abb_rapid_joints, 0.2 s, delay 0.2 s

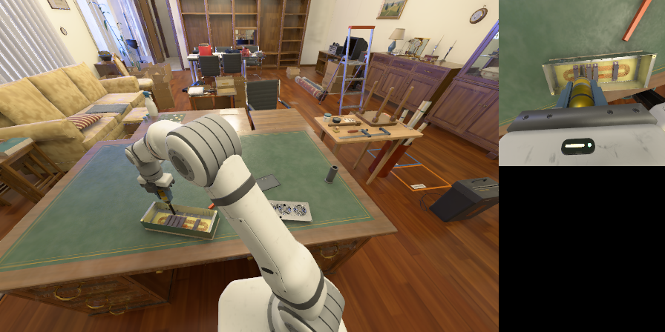R joints -46 35 87 -1 59 -117, 471 429 164, 0 0 -100, -29 -96 0, 33. Torso joints 430. Base. Camera 7 140 709, 74 -9 -66, -12 -99 0
MoveAbsJ [-46.4,34.6,86.6,-0.7,58.8,-116.9], vmax, fine, tool0;
g_MoveTo 32.5;
Set_torso [430.0];
Set_base [0.0,0.0,0.0];

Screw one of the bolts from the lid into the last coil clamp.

MoveAbsJ [-46.4,34.8,86.8,-0.7,58.4,-116.9], vmax, fine, tool0;
g_MoveTo 0.0;
Set_base [-0.1,0.0,0.0];
